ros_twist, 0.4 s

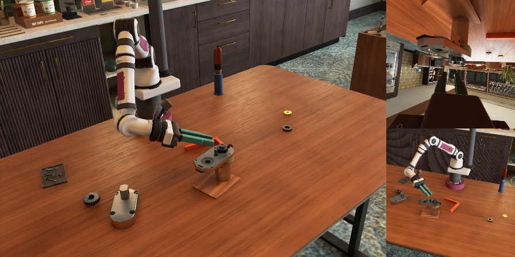R 462 -74 160, 47 81 -35, -87 49 -1, 16. Camera 1208 -676 737, -70 52 -49, 61 79 -5

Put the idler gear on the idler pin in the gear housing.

twist: {linear: {x: -0.037, y: 0.141, z: 0.028}, angular: {x: -0.41, y: -0.15, z: 0.44}}
gripper: {position: 0.050}
